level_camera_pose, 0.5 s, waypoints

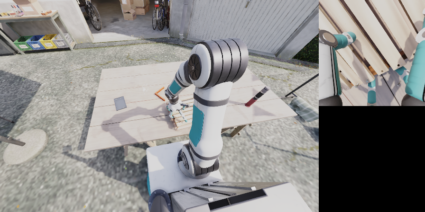R 139 725 461, 25 97 7, -93 26 -26, 100, tips 0 -58 146, 113 -37 129, 34 46 147, -34 47 147, -113 -37 129. Base. Head -11 55. Camera 1573, 0 82 58, 100 0 0
R535681365525597507407526474100t500500500i500500500m500500500r500500500l500500500 B500500500 E500500

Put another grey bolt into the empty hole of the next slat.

R534671365526596507407527474100m500501500r501500500
